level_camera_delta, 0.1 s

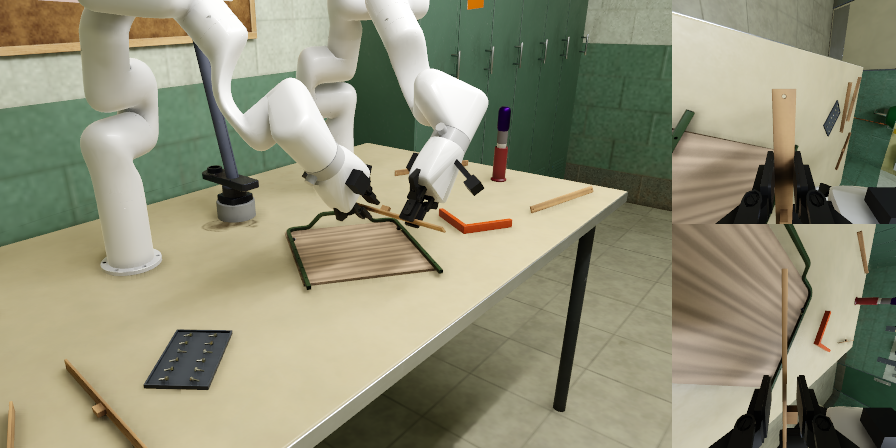R 51 369 1041, 48 71 52, 48 -71 52, 26. L 143 372 994, -48 71 -52, -48 -71 -52, 18. Camera 512, -1 37 93, 100 2 0

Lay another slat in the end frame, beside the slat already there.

R492490490 L500500500500500500482
